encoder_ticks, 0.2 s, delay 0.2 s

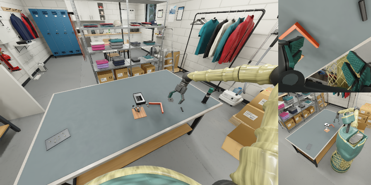R joints 124 55 30 89 -38 -70 -114, 709 -435 126, -24 42 -87, -87 -50 -1, 98. Torso joints 610. Base. Head -9 38. Camera 135 -15 711, 78 -12 -62, -15 -99 0
3460,2671,2391,3064,1621,1250,747,98,610,0,0,2048,1947,2482

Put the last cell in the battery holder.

3383,2683,2393,2978,1602,1231,616,102,608,0,0,2048,1946,2482
